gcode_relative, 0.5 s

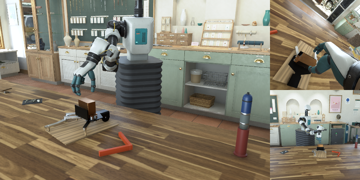R 632 -406 176, 3 2 -100, 50 -87 0, 60, tips 15 10 124, 24 84 125, 6 84 125, -10 40 66, -21 39 60. Base. Camera 1710 -420 474, -94 22 -27, 22 97 0

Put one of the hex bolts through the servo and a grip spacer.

G91 G1 X0.0 Y0.0 Z0.0 A0.0 B0.0 C0.0 S66.9
M100 (thumb) -0.1 -20.5 -1.2
M100 (index) -6.4 20.5 -1.1
M100 (middle) -0.2 -40.9 -43.9
